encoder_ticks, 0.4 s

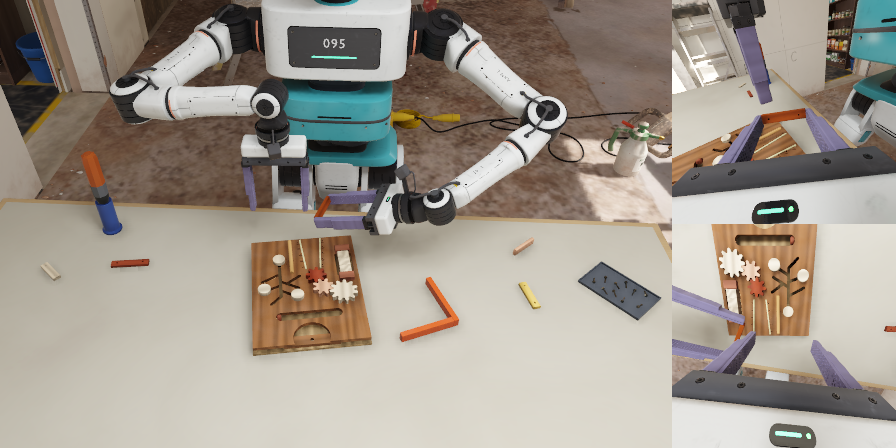R joints 80 34 -79 118 -95 98 80, 375 -107 161, 0 1 -100, 3 -100 -1, 103. L joints 64 47 -95 99 -27 47 -103, 356 -2 131, -26 -92 -30, -96 28 -2, 79. Torso joints 355. Base. Camera 1364 77 975, -75 -4 -66, -6 100 0
2959,2440,1150,3386,967,3163,2960,103,2778,2588,970,3172,1736,2584,880,79,355,0,0,2048

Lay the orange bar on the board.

2917,2617,1150,3403,943,3127,2787,103,3020,2370,834,3088,1518,2722,1054,75,355,0,0,2048
